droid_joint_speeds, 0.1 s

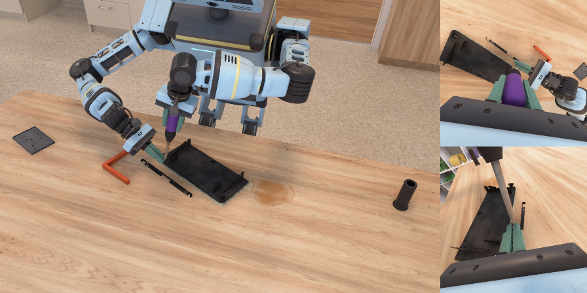R joints 79 50 -66 110 -83 41 -41, 489 -82 77, 15 83 -54, 98 -18 0, 2. L joints 129 15 -84 87 -75 85 -107, 502 -26 244, -5 -25 -97, 0 -97 25, 34. Torso joints 371. Base. Camera 1341 382 942, -73 -22 -65, -30 95 1

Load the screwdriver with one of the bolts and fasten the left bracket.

[0.00, 0.00, 0.00, -0.01, 0.00, 0.00, 0.00, 1.00, -0.02, 0.00, -0.01, 0.02, -0.02, -0.02, 0.01, 0.77, 0.000, 0.000, 0.000, 0.00]
